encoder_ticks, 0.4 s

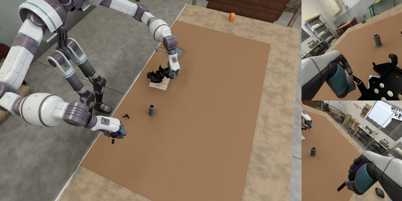R joints 68 73 -39 88 89 -65 -17, 719 -559 1092, 1 0 -100, 91 42 1, 25, tips 22 37 152, 33 82 154, 9 83 153. L joints 67 39 -56 90 62 -55 -4, 784 123 874, 3 -4 -100, -72 69 -5, 0, tips 25 -48 133, 27 -71 135, 9 -56 79. Torso joints 510. Base. Camera 1093 -922 2033, -25 54 -80, 91 42 0
2821,2879,1607,3055,3061,1305,1852,25,22,37,152,33,82,154,9,83,153,2812,2490,1412,3073,2751,1423,1999,0,25,-48,133,27,-71,135,9,-56,79,510,0,0,2048

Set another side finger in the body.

2823,2880,1608,3057,3062,1304,1853,10,23,59,144,31,71,151,8,70,148,2828,2492,1400,3052,2818,1425,1912,0,25,-51,131,28,-68,133,9,-56,79,509,0,0,2048
